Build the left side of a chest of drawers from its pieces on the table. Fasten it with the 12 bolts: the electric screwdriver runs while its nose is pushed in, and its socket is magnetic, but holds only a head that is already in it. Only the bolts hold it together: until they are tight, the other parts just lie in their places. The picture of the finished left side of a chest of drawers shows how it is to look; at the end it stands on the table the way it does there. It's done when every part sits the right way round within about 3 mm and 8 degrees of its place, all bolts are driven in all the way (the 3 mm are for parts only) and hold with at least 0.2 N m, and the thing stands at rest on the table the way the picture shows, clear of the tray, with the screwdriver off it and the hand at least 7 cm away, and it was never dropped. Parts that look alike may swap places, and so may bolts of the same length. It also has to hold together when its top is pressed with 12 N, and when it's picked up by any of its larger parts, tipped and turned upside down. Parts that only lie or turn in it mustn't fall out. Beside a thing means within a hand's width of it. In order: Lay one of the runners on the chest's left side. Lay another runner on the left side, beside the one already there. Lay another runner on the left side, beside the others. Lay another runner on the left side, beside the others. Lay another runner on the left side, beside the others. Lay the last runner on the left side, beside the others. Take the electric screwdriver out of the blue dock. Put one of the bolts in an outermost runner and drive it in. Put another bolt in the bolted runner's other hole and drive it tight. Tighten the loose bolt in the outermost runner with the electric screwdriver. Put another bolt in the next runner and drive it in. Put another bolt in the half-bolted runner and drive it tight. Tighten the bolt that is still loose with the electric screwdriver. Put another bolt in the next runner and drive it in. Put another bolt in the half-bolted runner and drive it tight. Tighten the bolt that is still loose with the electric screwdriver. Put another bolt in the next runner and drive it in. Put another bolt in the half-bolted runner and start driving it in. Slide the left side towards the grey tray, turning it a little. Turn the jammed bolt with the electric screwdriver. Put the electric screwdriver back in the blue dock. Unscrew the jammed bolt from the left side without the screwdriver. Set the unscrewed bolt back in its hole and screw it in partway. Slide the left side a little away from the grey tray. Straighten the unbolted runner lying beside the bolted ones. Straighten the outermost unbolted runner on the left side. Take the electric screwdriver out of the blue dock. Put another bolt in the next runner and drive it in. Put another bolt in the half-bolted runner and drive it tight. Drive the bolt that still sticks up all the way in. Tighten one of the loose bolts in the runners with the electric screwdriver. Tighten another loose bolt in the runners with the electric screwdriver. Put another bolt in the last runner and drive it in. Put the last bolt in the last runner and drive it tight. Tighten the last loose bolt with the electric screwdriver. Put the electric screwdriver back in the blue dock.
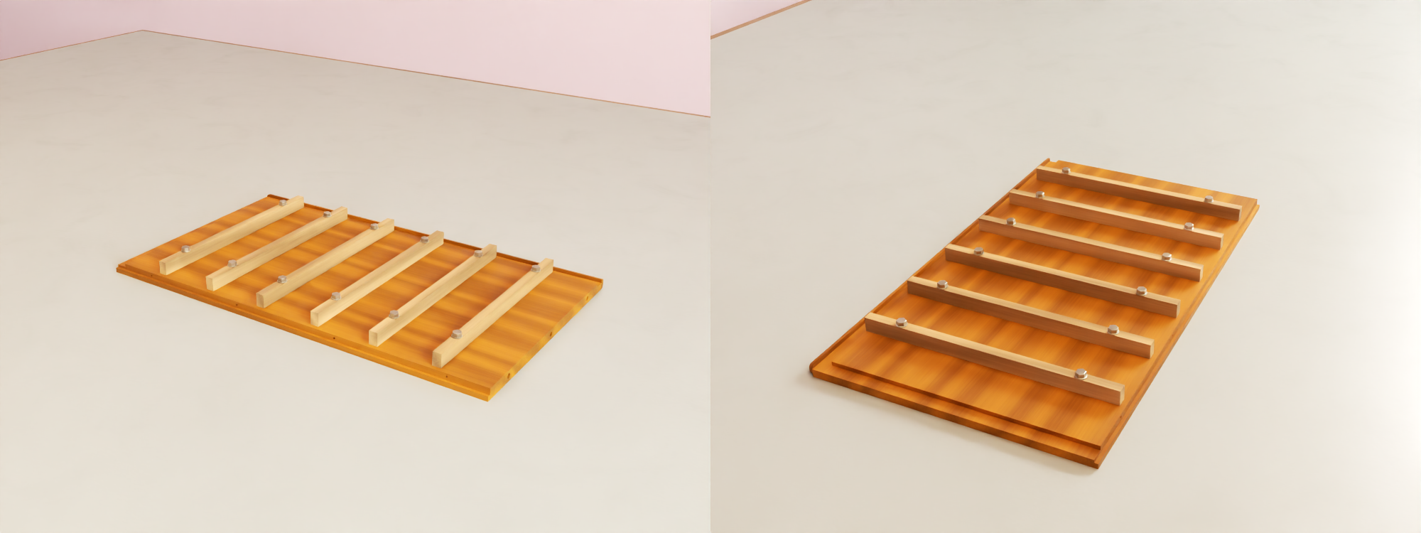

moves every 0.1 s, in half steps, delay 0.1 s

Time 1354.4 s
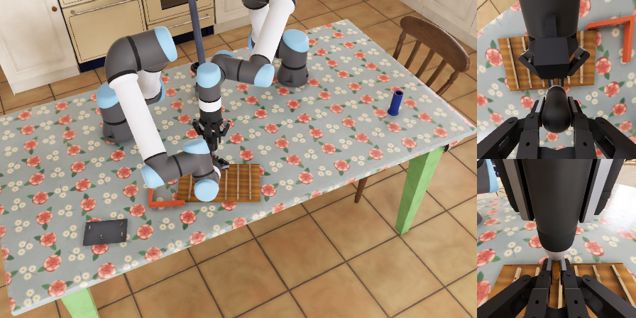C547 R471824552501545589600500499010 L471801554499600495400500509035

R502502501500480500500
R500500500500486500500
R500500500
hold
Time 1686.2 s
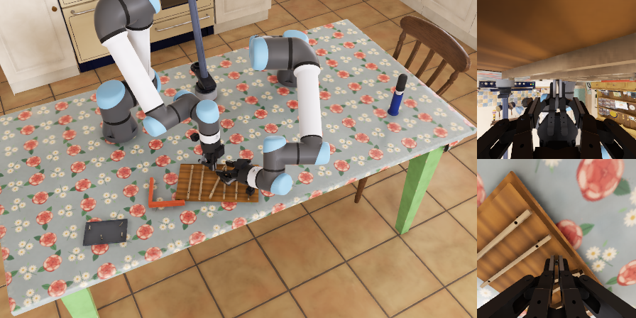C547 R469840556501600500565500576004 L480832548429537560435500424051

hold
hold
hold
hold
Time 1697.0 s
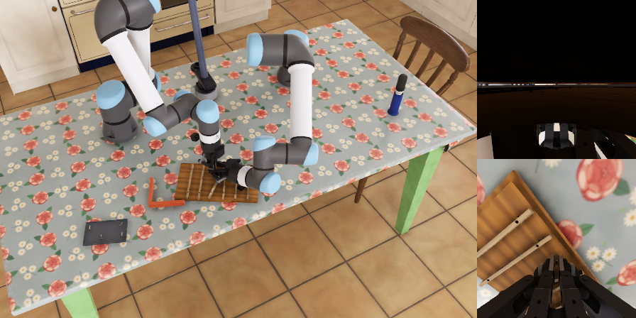C547 R469840556501600500565500576004 L471839555429537560435500424037

hold
hold
hold
hold
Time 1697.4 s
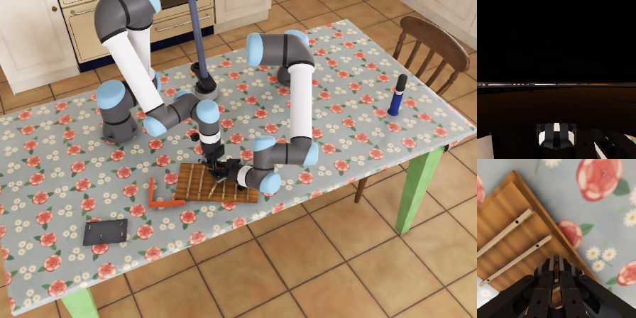C547 R469840556501600500565500576004 L471839555429537560435500424037

hold
hold
hold
hold
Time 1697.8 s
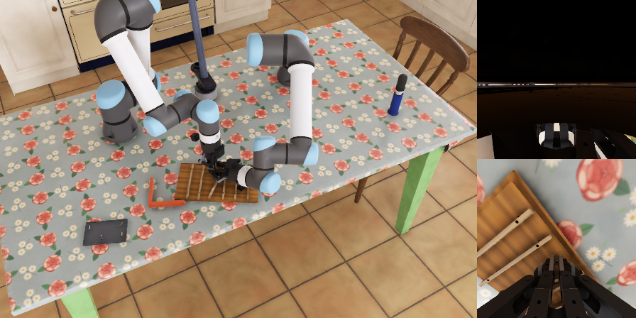C547 R469840556501600500565500576004 L471839555429537560435500424037

hold
hold
hold
hold
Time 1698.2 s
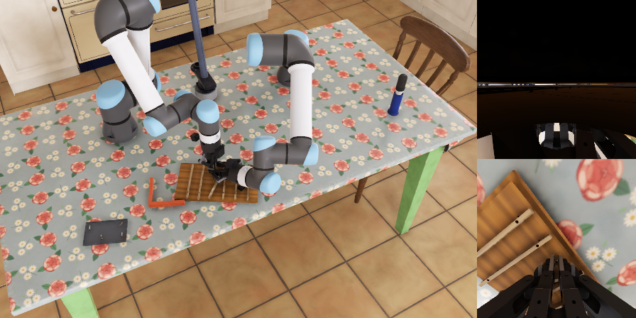C547 R469840556501600500565500576004 L471839555429537560435500424037

hold
hold
hold
hold
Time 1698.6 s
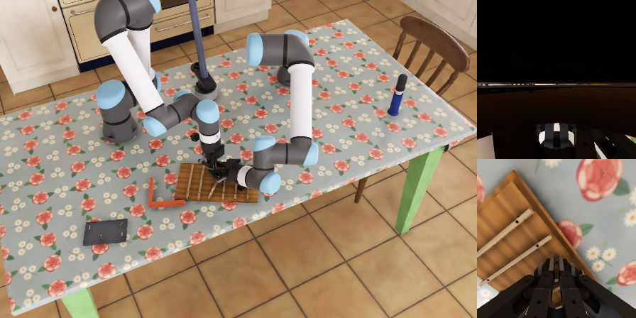C547 R469840556501600500565500576004 L471839555429537560435500424037

hold
hold
hold
hold
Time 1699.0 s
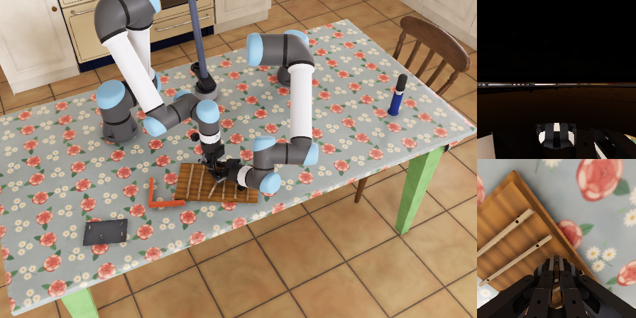C547 R469840556501600500565500576004 L471839555429537560435500424037

hold
hold
hold
hold
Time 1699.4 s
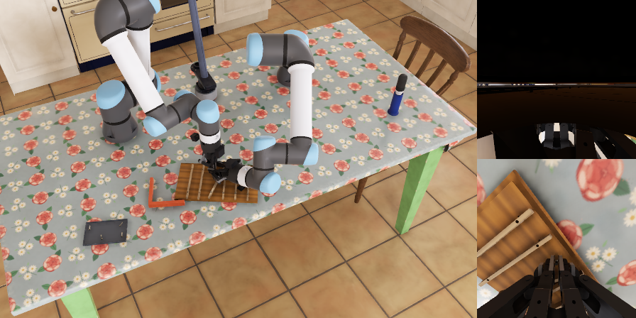C547 R469840556501600500565500576004 L471839555429537560435500424037

hold
hold
hold
hold
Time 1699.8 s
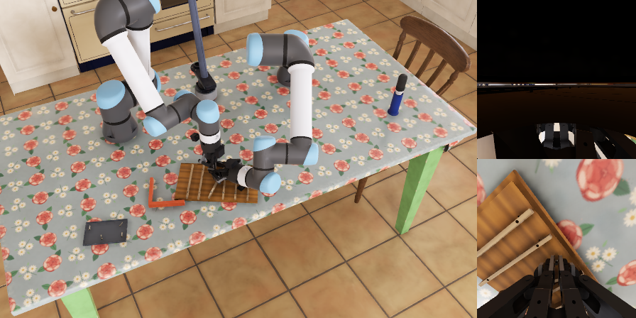C547 R469840556501600500565500576004 L471839555429537560435500424037

hold
hold
hold
hold
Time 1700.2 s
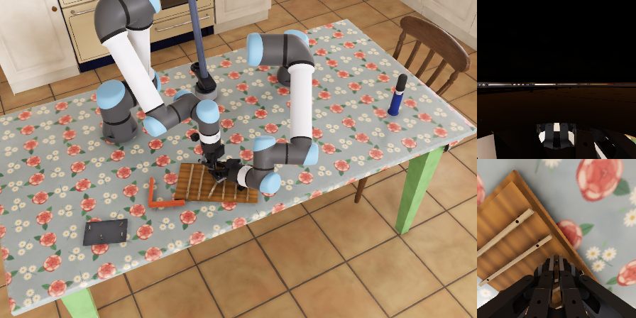C547 R469840556501600500565500576004 L471839555429537560435500424037

hold
hold
hold
hold
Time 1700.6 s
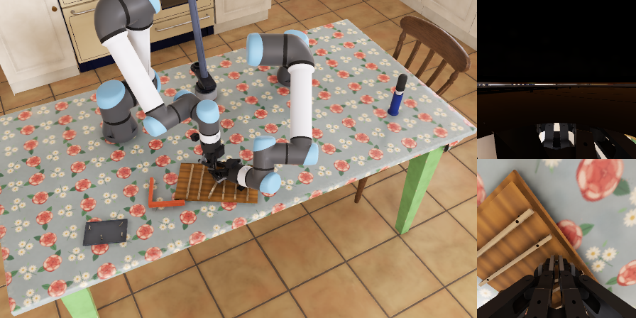C547 R469840556501600500565500576004 L471839555429537560435500424037

hold
hold
hold
hold
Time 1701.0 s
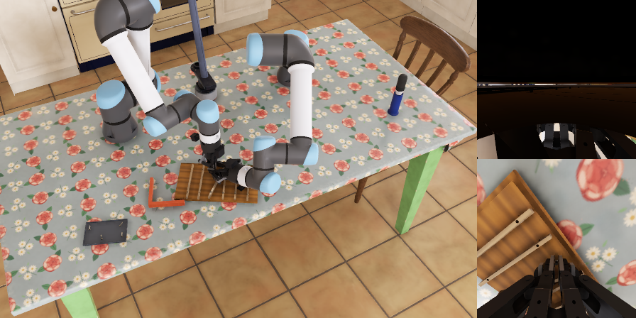C547 R469840556501600500565500576004 L471839555429537560435500424037

hold
hold
hold
hold
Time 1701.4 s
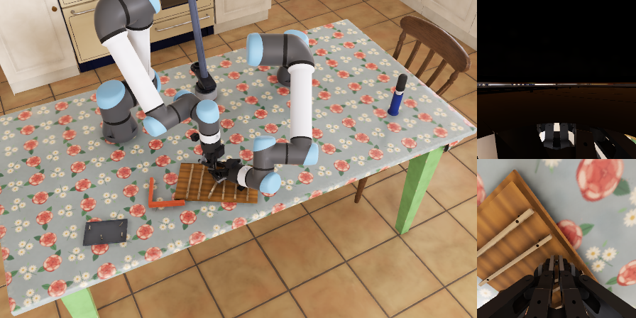C547 R469840556501600500565500576004 L471839555429537560435500424037

hold
hold
L497502501500500500483
hold
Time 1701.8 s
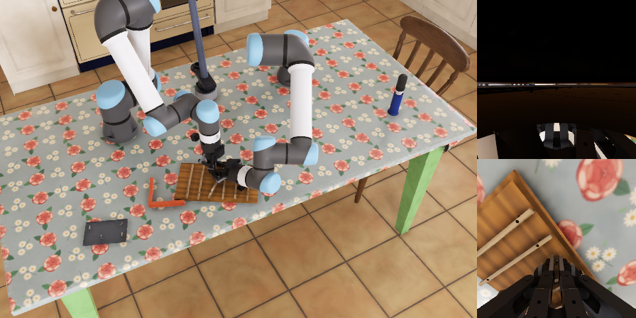C547 R469840556501600500565500576004 L471839555429537560435500424036

hold
hold
hold
hold
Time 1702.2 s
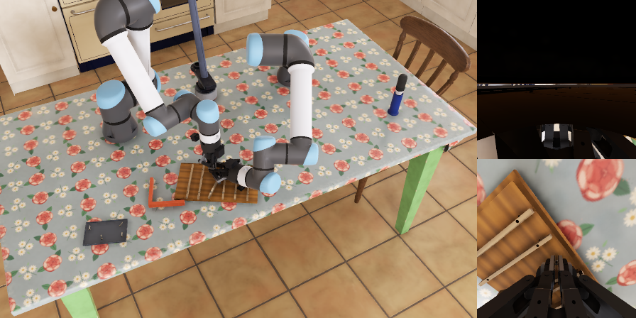C547 R469840556501600500565500576004 L471839555429537560435500424029

hold
hold
hold
hold
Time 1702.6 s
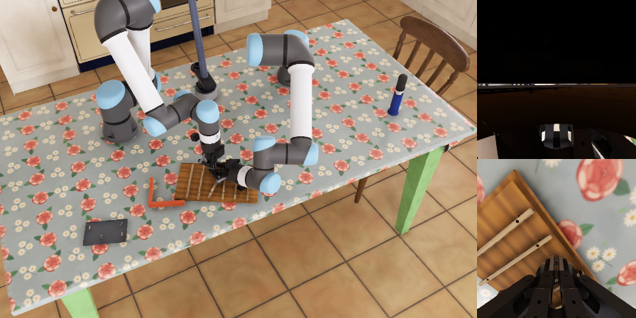C547 R469840556501600500565500576004 L471839555429537560435500424029

hold
hold
hold
hold
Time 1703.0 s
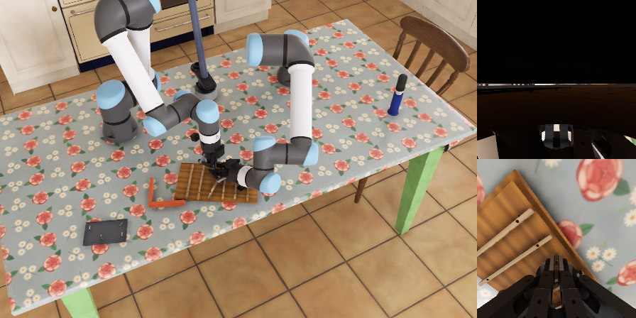C547 R469840556501600500565500576004 L471839555429537560435500424029

hold
hold
hold
hold
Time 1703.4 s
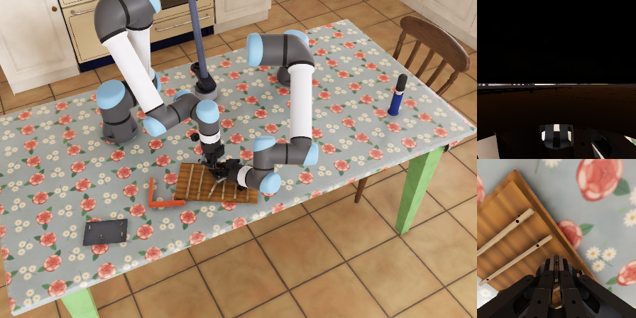C547 R469840556501600500565500576004 L471839555429537560435500424029

hold
hold
hold
hold
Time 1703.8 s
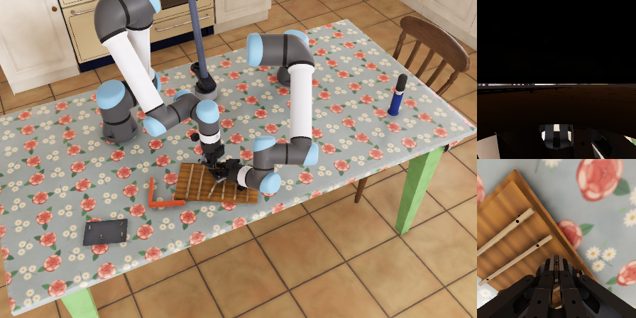C547 R469840556501600500565500576004 L471839555429537560435500424029

hold
hold
hold
hold
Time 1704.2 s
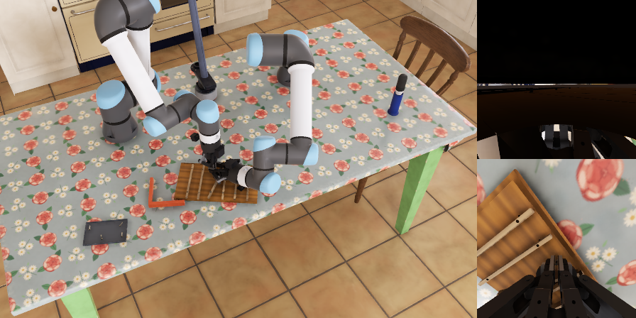C547 R469840556501600500565500576004 L471839555429537560435500424029

hold
hold
hold
hold
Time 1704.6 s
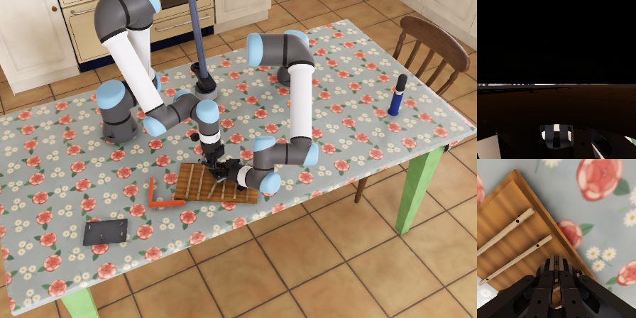C547 R469840556501600500565500576004 L471839555429537560435500424029

hold
hold
hold
hold
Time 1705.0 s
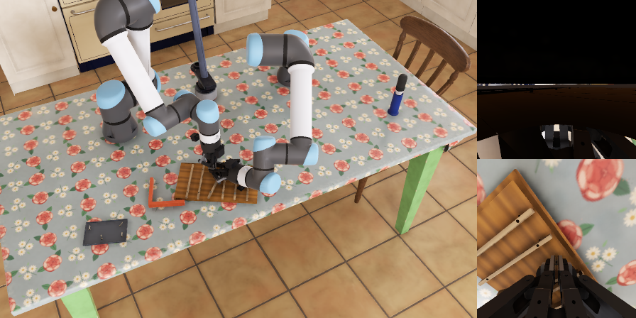C547 R469840556501600500565500576004 L471839555429537560435500424029

hold
hold
hold
hold
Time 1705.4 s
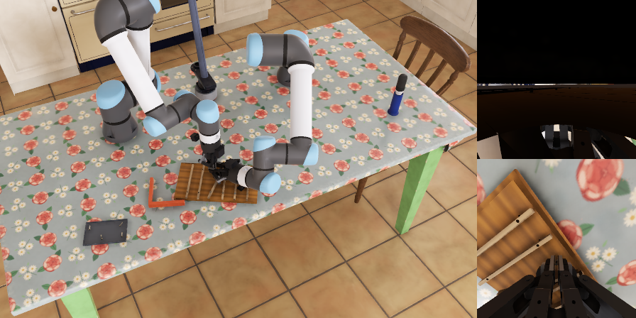C547 R469840556501600500565500576004 L471839555429537560435500424029

hold
hold
hold
hold
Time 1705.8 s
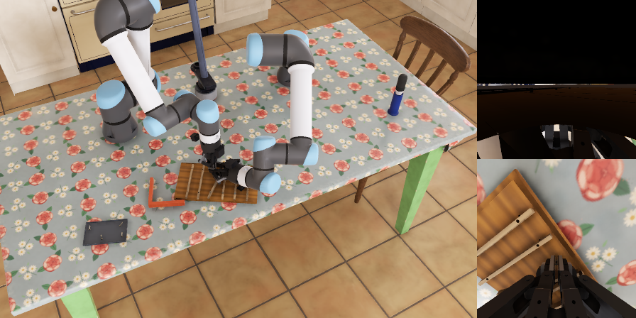C547 R469840556501600500565500576004 L471839555429537560435500424029

hold
hold
hold
hold
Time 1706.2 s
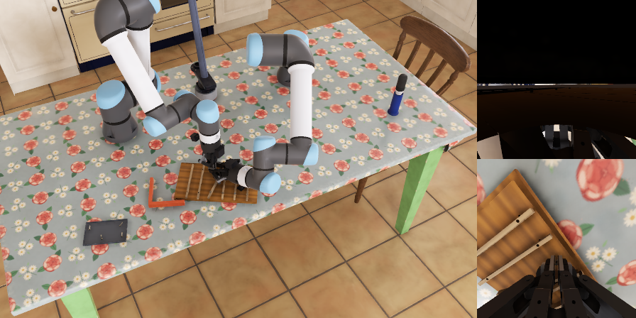C547 R469840556501600500565500576004 L471839555429537560435500424029

hold
hold
hold
hold
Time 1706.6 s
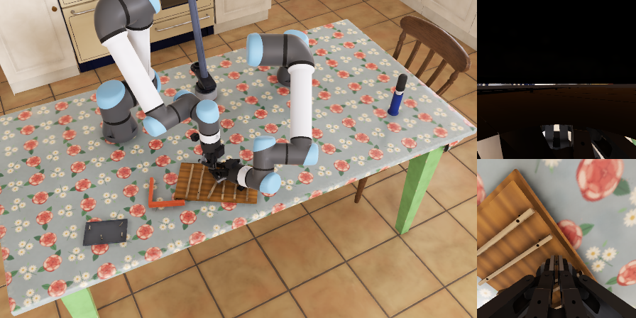C547 R469840556501600500565500576004 L471839555429537560435500424029

hold
hold
hold
hold
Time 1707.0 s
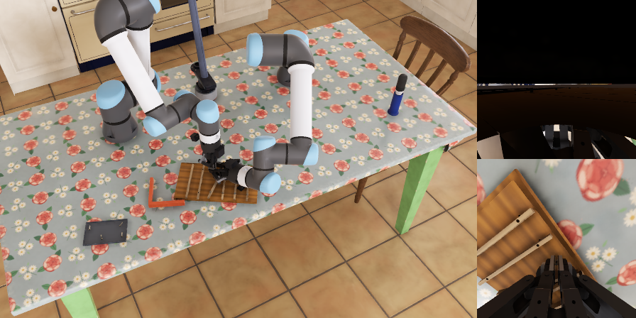C547 R469840556501600500565500576004 L471839555429537560435500424029

hold
hold
hold
hold
